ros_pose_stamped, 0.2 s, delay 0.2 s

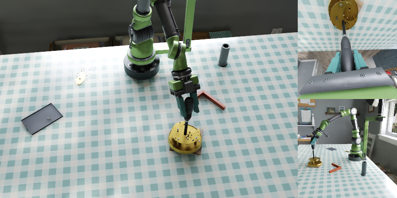R 460 128 979, 55 16 -82, -28 96 0, 39. Camera 1229 -98 1974, -64 7 -76, 11 99 0
pose: {position: {x: 0.4595, y: 0.1280, z: 0.9789}, orientation: {x: -0.136, y: 0.944, z: 0.044, w: 0.297}}
gripper: {position: 0.0392}

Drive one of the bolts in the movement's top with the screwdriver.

pose: {position: {x: 0.4596, y: 0.1279, z: 0.9779}, orientation: {x: -0.136, y: 0.944, z: 0.043, w: 0.296}}
gripper: {position: 0.0291}
